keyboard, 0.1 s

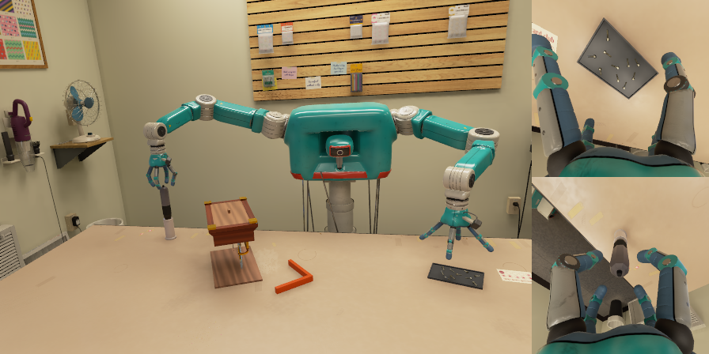R -445 404 1458, 0 100 0, -99 0 11, 65, tips 0 -40 123, 39 0 123, 0 39 123, -39 0 123. L 538 548 1049, 0 100 0, -58 0 -81, 126, tips 0 73 123, 96 0 109, 0 -72 123, -93 0 112. Base. Camera 643, -2 27 96, 100 7 0

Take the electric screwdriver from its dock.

R> r10 z4
